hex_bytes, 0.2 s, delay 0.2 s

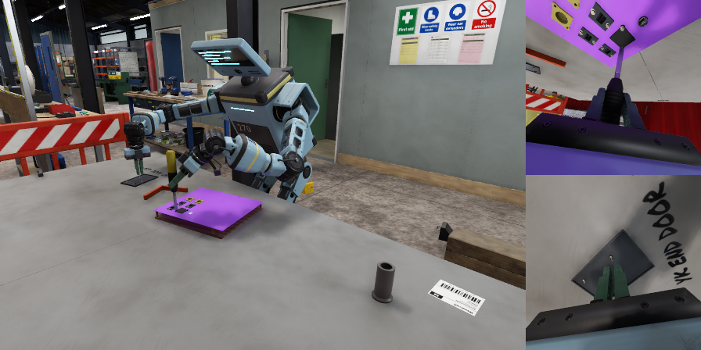R -599 484 1472, 0 100 0, 84 0 54, 6. L -311 380 1038, -72 69 -2, 3 0 -100, 30. Base. Camera 523, 0 32 95, 100 0 0

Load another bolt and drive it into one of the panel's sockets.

81E802838800800800ED482480C812800800800FF3800800800
